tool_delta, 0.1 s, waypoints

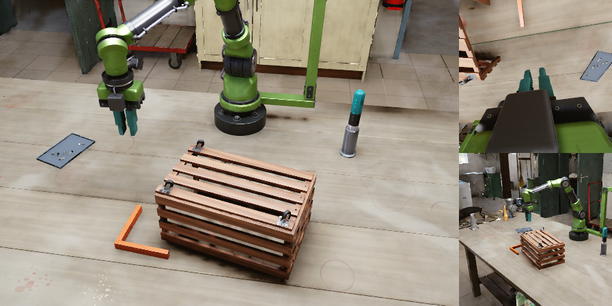R -254 606 891, 1 100 1, -99 0 12, 17. Camera 805, -1 61 79, 100 1 0

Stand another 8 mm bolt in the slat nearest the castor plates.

R463591525500500542500
